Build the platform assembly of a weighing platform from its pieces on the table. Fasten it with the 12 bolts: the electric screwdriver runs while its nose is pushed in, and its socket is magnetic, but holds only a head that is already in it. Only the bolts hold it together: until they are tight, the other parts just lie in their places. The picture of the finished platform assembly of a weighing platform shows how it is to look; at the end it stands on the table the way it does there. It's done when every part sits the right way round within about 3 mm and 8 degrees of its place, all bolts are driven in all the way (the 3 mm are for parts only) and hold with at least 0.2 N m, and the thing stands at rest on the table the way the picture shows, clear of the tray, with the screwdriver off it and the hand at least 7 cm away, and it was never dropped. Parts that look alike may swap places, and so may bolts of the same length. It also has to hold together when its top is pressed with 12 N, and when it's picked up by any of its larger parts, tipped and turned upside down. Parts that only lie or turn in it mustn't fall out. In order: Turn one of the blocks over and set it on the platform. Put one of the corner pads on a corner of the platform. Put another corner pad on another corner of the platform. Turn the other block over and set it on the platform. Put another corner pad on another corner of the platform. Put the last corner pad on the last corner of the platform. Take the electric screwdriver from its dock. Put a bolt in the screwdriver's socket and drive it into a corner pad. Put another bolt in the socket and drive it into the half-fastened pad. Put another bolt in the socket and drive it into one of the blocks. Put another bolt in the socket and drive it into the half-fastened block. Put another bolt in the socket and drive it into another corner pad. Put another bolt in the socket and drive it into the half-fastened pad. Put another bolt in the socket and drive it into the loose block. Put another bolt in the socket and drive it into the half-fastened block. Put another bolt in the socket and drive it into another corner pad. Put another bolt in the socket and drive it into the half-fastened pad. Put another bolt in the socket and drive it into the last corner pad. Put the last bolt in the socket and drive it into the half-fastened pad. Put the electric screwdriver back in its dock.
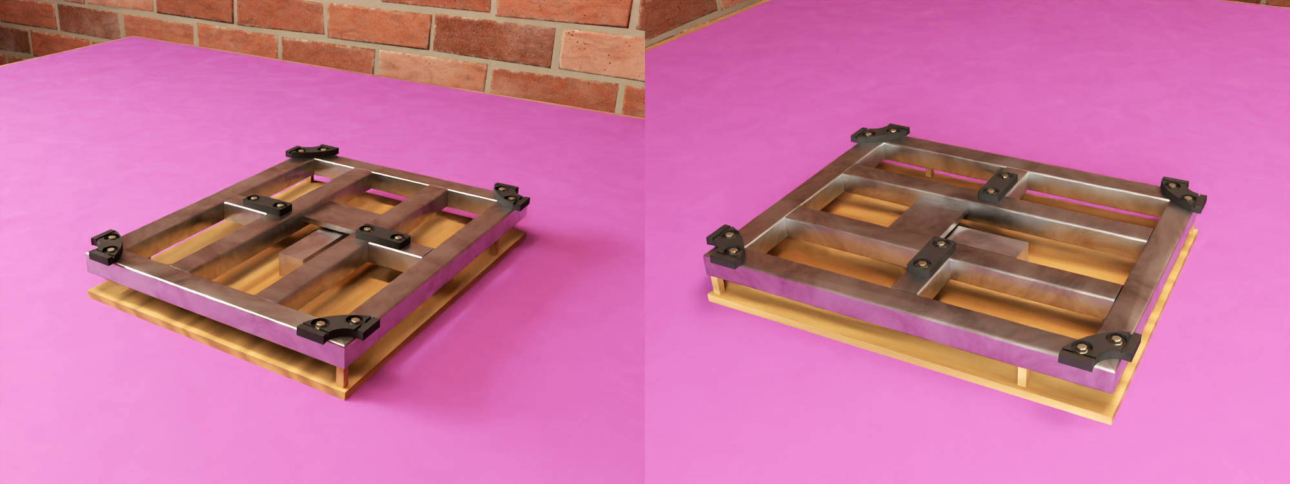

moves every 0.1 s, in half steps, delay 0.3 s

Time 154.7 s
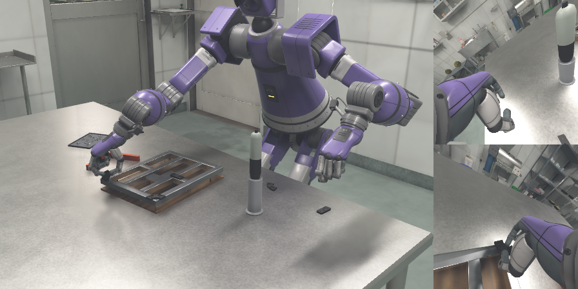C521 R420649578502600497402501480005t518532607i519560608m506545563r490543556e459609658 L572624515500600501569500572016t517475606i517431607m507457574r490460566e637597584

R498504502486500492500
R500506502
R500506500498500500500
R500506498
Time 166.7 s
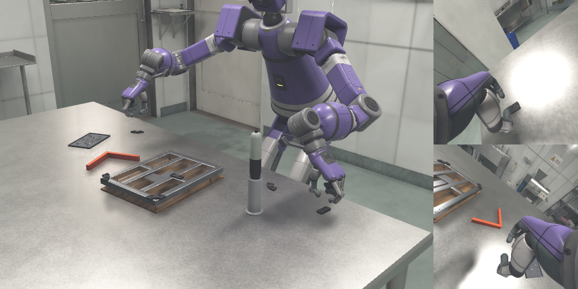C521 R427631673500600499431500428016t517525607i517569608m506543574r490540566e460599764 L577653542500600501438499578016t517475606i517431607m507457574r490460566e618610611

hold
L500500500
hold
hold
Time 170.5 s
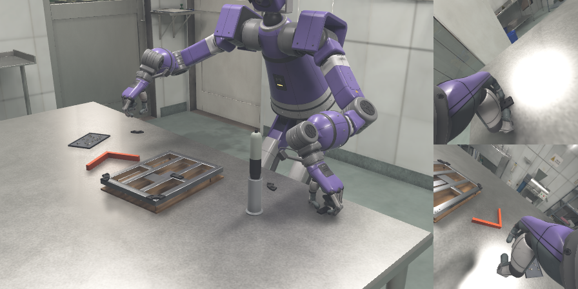C521 R427631674500600499431500428016t517525607i517569608m506543574r490540566e460599764 L577660541501600500437500578016t517475606i517431607m507457574r490460566e615613613

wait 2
L500500500
L500498500i500501500
L500496500t500495500i500505500
hold
Li501505500
Li501505500
Lt501499500i501505500
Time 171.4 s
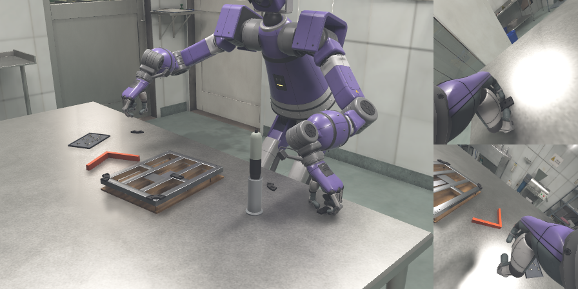C521 R427631673500600499431500428016t517525607i517569608m506543574r490540566e460599764 L577660541501600500437500578014t517474606i517433608m507457574r490460566e616613613

Lt500498500i500505500
Lt500497500i500503500
Lt500500499i500502499
L500502500t500497498i501504497m500500498r500500499
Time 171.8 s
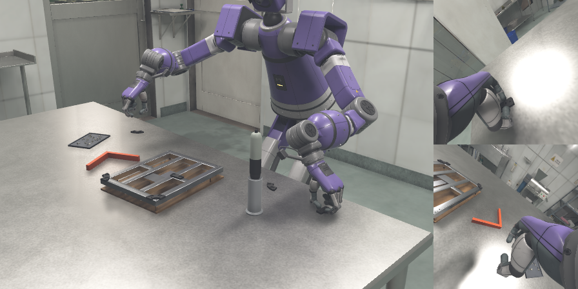C521 R427631673500600499431500428016t517525607i517569608m506543574r490540566e460599764 L577660541501600500437500578006t517469606i518440608m507457574r490460566e616613613

Lm500500497r500500497
Lt500495498i501505497m500500497
Li501507497m500500497r500500497
Lt500495498m500500497r500500497
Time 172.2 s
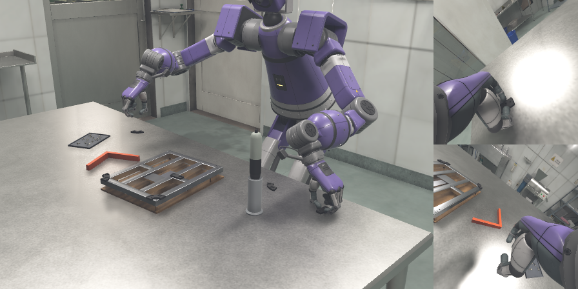C521 R427631673500600499431500428016t517525607i517569608m506543574r490540566e460599764 L577660541501600500437500578006t517469607i518441608m507457574r490460566e616613613

Lt501494497i502508496m500500497
Lm500500497r500500497
Lm500500497r500499497
Lm500500497
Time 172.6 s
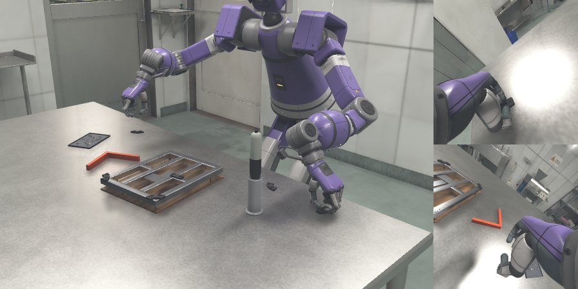C521 R427631674500600499431500428016t517525607i517569608m506543574r490540566e460599764 L576660541501600500437500578005t517468607i518440608m507456570r490460562e616613613

Lm500500497r500499498
Lr500499498
Lm500499498
Lr500499499
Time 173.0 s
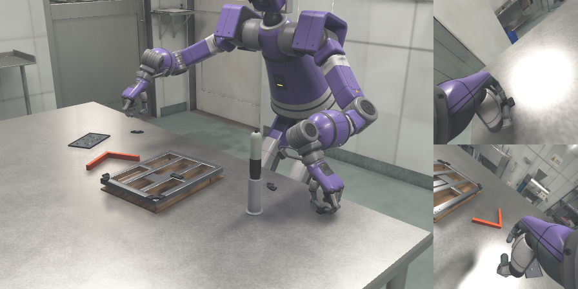C521 R428631674500600499431500428016t517525607i517569608m506543574r490540566e460599764 L577660541501600500437500578005t518468607i519440608m507456566r490459558e616613613

Lm500499499r500499499
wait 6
Li500508496
hold
hold
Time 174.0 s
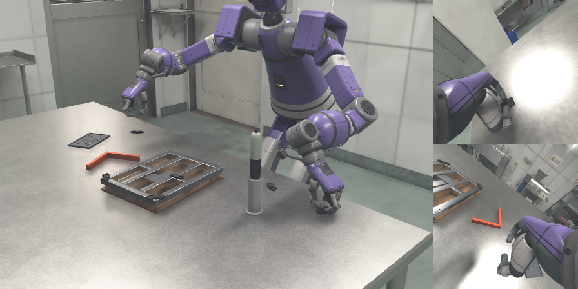C521 R427631674500600499431500428016t517525607i517569608m506543574r490540566e460599764 L577660541501600500437500578005t518468607i519440608m507455563r490457556e616613613

hold
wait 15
R502498498500500498500t501503500i500497500 L500498500
R514494494496502492500t500503499i500497499 L500482500
R528490488490504484500t500505498i500495498m500500498r500500498 L498460500500502500500
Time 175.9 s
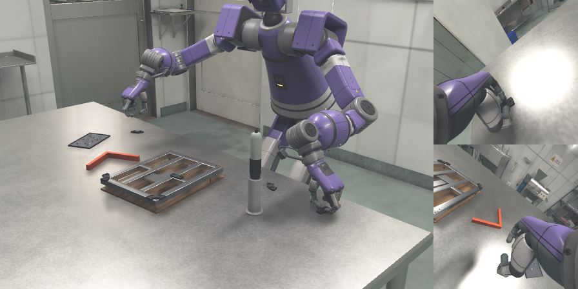C521 R427631674500600499431500428016t517525607i517569608m506543574r490540566e460599764 L576660541501600500437500578005t518468607i518440609m507455563r490457556e616613613

R544486483480506472500t501506498i501494498m500500497r500500497 L494440506498508504500
R554482479471508460500m500500497r500500497 L486428518498514506500t500494497
R564482475469508452500t501504499m500500497r500500497 L474428534496524510500
R570482471467510450500t499496502i499504502m500500502r500500503 L463436549494530514500
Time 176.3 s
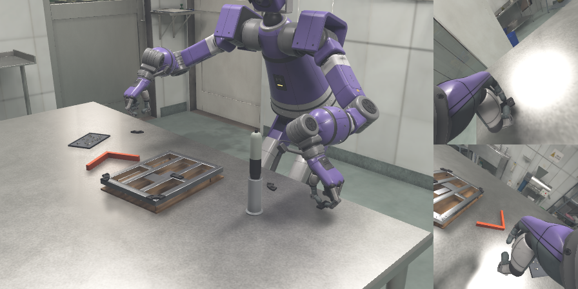C521 R432630671509599493429502429010t517529605i518564607m507543573r490541565e460599763 L576654541501600500438500579005t518468607i518440609m507455563r490457556e616612612

R574480469467510450500t499495502m500500502 L453450559494534518500e540490513
R574480469467510450500m500500504 L447462565496534520500
R574482469465510448500 L445472569498534522500
R572484469465510448500 L443478569500532524500
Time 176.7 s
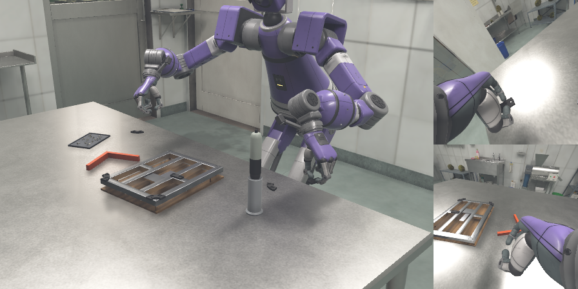C521 R448625665540586469427510433007t518531605i518563607m507543571r490540564e464603766 L569639550492600497454499589005t518468607i518440609m507455563r490457556e623609613

R572484469467510450500 L443480569500532526500
R574486467467510452500 L445480569502530528500
R576488463467510450500 L445480569504530528500t499494497
R575490461467508450500 L443480569504530528500e508514522
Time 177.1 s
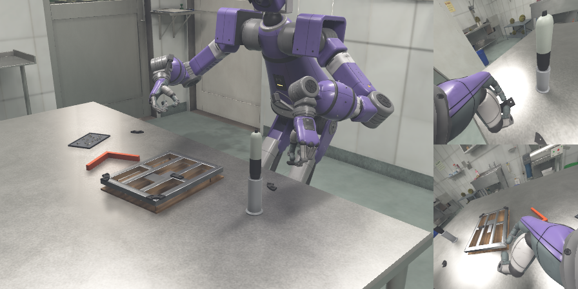C521 R465620657565554447428522434011t517528606i517565608m507543574r490541566e472612767 L557633565474597499478495597005t518468607i518440608m507455563r490457556e629609617

R565494461471508460500 L445482565506526528500
R559496461478506468500 L443482567510526530500t500494496
R550498463488504482500 L445480567512524532500
R540498467496502492500 L443480567512522532500
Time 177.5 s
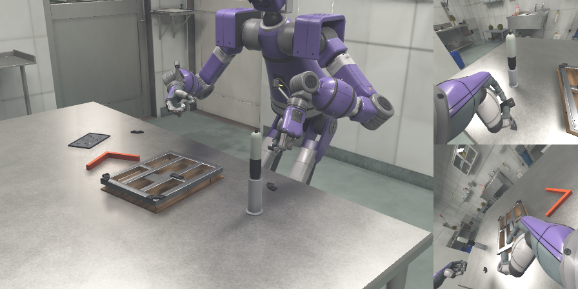C521 R481615648573515433433531433011t517528606i517566608m507543574r490541566e486625764 L544628580456589509502491600005t517468607i518440609m507455563r490457556e632613622

R530500474 L443482567514522530500
R522500482 L441482567516522530500
R512500490 L441482567520520532500
L443482565520518530500
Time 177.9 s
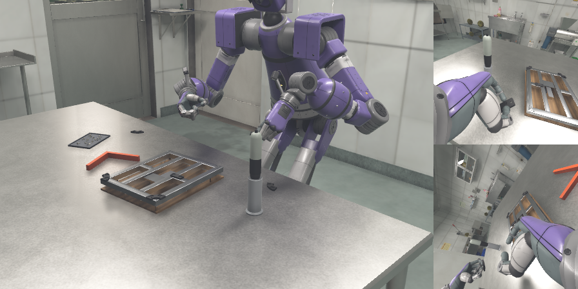C521 R491614640572500431435533432011t517528606i517566608m507543574r490541566e496632758 L531623596440576525522485596005t517468607i518440609m507455563r490457556e630618627

L441484567522518530500
L441484565524516530500
L439486565526514530500
L441490563526512528500
